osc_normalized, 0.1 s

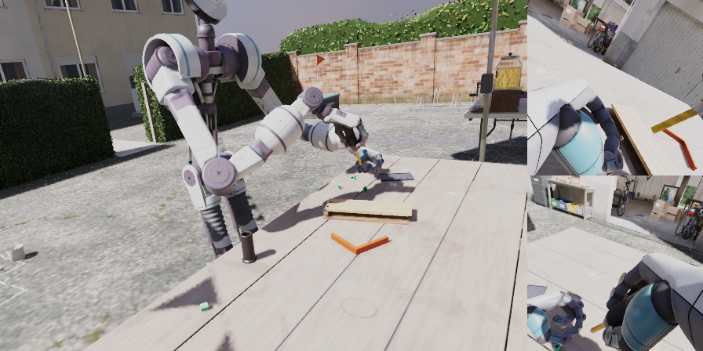R 557 196 1017, 0 38 -92, 98 18 7, 25, tips 21 35 153, 33 80 154, 8 82 153. L 575 279 865, 9 -89 -44, -100 -9 -1, 0, tips 24 -50 133, 28 -66 135, 9 -55 83. Base. Camera 1133 -1066 1352, -61 73 -31, 78 61 -11

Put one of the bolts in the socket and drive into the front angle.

[0.003, -0.003, -0.004, 0.011, 0.015, 0.007, 0.82, 0.000, 0.000, 0.000, 0.000, 0.000, 0.000, 0.000, 0.000, 0.000, -0.005, -0.036, 0.008, -0.033, 0.010, 0.018, 0.99, 0.000, 0.000, 0.000, 0.000, 0.000, 0.000, 0.000, 0.000, 0.000, 0.000, 0.000, 0.000]
